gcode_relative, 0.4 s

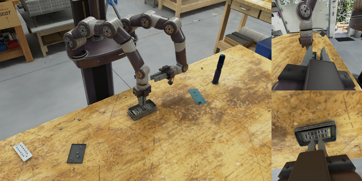R 479 20 836, 1 -1 -100, 0 -100 1, 13. L 426 143 931, 1 -100 0, -97 -1 -26, 30. Base. Camera 1296 -536 1767, -65 41 -65, 53 85 0

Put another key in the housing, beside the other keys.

T1 G91 G1 X-3.2 Y2.5 Z-13.3 A0.0 B0.0 C0.0 S0.0
